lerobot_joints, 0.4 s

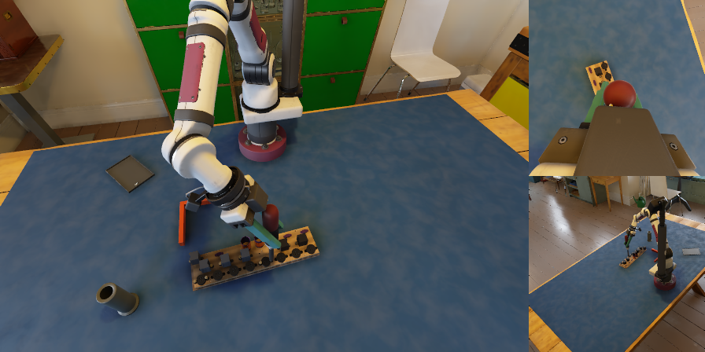R joints 22 33 96 17 69 -132, 434 -45 166, 17 47 -86, 94 -34 0, 30. Camera 654 -95 614, -63 9 -77, 18 98 -3
{"j1.pos": 22.2, "j2.pos": 32.5, "j3.pos": 96.1, "j4.pos": 17.4, "j5.pos": 68.6, "j6.pos": -132.4, "grip.pos": 38}

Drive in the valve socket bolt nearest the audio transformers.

{"j1.pos": 22.2, "j2.pos": 32.9, "j3.pos": 96.4, "j4.pos": 17.9, "j5.pos": 67.8, "j6.pos": -132.7, "grip.pos": 0}
